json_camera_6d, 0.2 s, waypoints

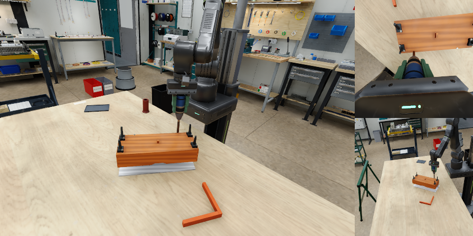R 10 -36 736, -7 88 47, -98 3 -19, 36. Base. Camera 552, 7 -88 -48
{"arm": {"position": [0.010, -0.036, 0.736], "rotation": [0.182, 0.474, -0.861, -0.981, 0.028, -0.192], "gripper": 0.036}, "base": [0.000, 0.000, 0.000]}

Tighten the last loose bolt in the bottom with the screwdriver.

{"arm": {"position": [0.010, -0.034, 0.737], "rotation": [0.182, 0.470, -0.864, -0.982, 0.033, -0.188], "gripper": 0.025}, "base": [0.000, 0.000, 0.000]}
